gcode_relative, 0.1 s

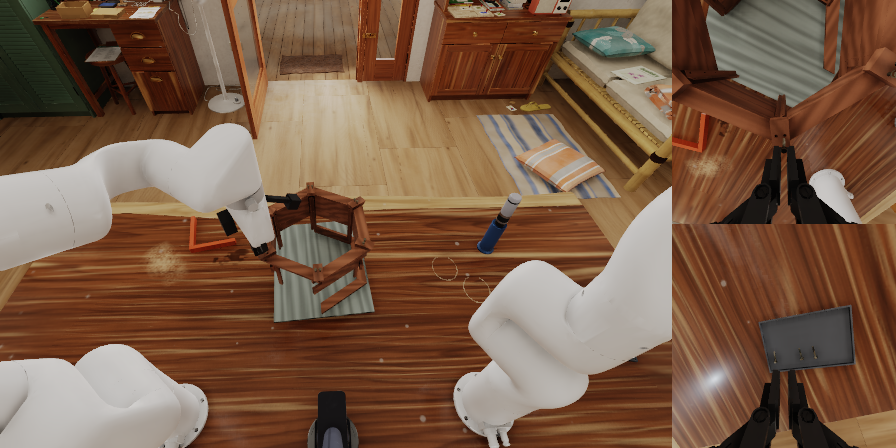R 184 -704 110, -7 18 -98, 91 -38 -14, 8. L 344 150 229, 0 0 -100, -87 -50 0, 6. Camera -83 -3 804, 64 -2 -77, -4 -100 0

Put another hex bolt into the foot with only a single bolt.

T1 G91 G1 X-8.3 Y-3.2 Z-10.8 A0.1 B-2.0 C2.3 S9.0
T2 G91 G1 X0.0 Y0.0 Z0.0 A0.0 B0.0 C0.0 S0.0
